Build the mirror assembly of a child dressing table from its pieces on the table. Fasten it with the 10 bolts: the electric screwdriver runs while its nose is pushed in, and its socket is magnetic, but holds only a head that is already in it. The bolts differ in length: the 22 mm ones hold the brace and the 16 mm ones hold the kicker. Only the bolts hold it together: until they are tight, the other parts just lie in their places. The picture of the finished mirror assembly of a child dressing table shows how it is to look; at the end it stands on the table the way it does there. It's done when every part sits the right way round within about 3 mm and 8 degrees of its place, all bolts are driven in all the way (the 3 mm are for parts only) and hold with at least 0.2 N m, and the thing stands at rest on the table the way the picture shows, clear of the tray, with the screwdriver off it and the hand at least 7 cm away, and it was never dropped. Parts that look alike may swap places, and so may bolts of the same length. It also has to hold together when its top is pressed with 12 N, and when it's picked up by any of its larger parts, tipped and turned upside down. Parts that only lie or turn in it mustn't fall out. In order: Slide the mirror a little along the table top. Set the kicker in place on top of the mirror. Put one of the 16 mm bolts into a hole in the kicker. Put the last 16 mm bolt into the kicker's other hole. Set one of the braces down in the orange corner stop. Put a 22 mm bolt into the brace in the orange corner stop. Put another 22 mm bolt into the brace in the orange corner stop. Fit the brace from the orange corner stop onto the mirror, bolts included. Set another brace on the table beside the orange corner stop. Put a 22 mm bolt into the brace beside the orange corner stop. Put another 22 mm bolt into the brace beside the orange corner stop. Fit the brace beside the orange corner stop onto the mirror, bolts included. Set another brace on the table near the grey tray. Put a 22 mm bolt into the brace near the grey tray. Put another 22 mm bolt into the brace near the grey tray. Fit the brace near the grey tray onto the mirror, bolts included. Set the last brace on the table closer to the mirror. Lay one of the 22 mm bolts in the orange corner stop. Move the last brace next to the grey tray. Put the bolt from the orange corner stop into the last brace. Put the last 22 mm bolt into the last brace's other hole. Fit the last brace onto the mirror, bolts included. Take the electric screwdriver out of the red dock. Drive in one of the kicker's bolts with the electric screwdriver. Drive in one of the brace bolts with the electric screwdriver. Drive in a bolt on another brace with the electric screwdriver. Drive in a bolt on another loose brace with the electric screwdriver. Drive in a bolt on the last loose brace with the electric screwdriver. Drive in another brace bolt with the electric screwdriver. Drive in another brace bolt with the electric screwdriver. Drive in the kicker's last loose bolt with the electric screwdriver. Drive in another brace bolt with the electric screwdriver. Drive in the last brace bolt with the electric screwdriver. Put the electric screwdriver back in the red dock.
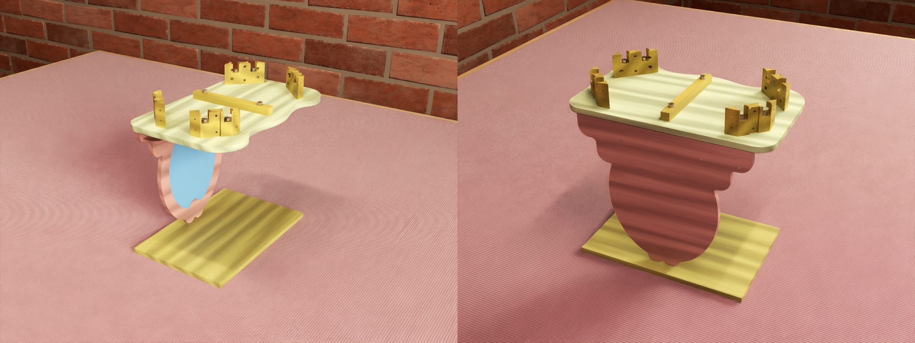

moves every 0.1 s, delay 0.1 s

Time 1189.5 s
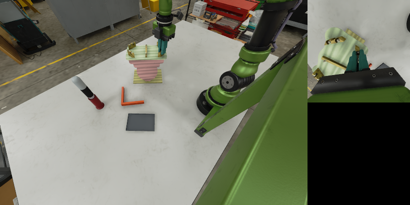C559 R510587380500600500573500432009e573506342

hold
hold
hold
hold
hold
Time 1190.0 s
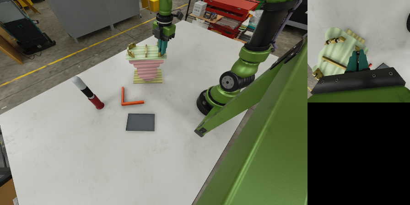C559 R510587380500600500573500432009e573506342

hold
hold
hold
hold
hold
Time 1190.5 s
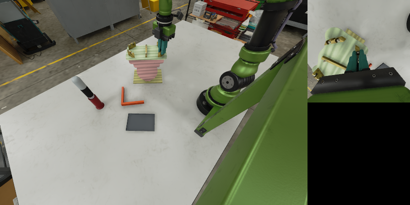C559 R510587380500600500573500432009e573506342

hold
hold
hold
hold
hold
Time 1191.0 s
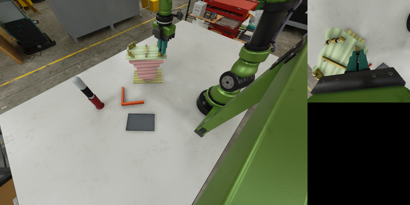C559 R510587380500600500573500432009e573506342

hold
hold
hold
hold
hold
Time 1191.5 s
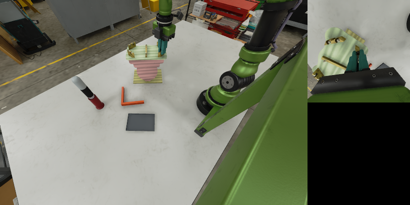C559 R510587380500600500573500432009e573506342

hold
hold
hold
hold
hold
